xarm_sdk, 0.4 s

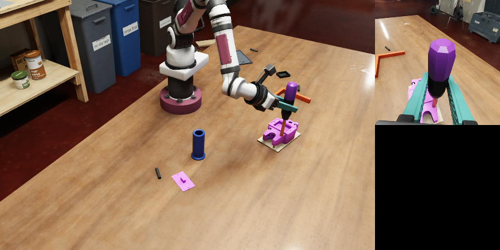R 439 -40 927, 51 71 -48, 81 -59 -1, 32. Camera 630 -968 1528, -42 68 -61, 85 53 0
arm.set_servo_cartesian([439.2, -39.9, 927.1, -179.2, -61.0, 53.2])
arm.set_gripper_position(341)

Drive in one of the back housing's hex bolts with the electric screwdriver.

arm.set_servo_cartesian([438.7, -39.0, 919.1, -179.9, -60.6, 53.9])
arm.set_gripper_position(4)
